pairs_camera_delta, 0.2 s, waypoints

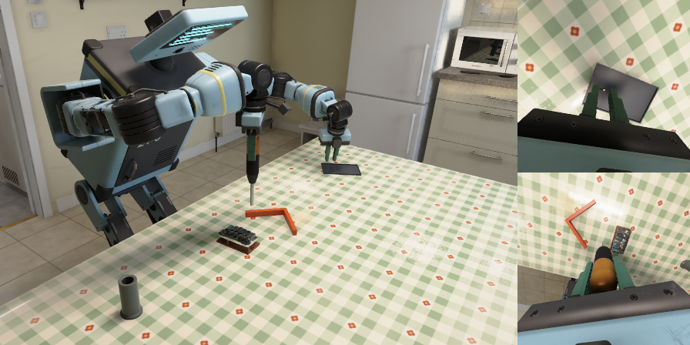R -16 -52 1127, -2 91 41, -10 41 -91, 34. L 283 -59 1645, -5 78 62, 99 -2 10, 19. Base. Camera 1429, 3 -91 -41

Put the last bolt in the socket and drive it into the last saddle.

R: position x=+0 y=-1 z=+0 grip=-34 | L: position x=+0 y=-2 z=+0 rotation rx=+0.0 ry=-0.1 rz=+0.0 | base forward=+0 left=+0 turn_left=+0.0
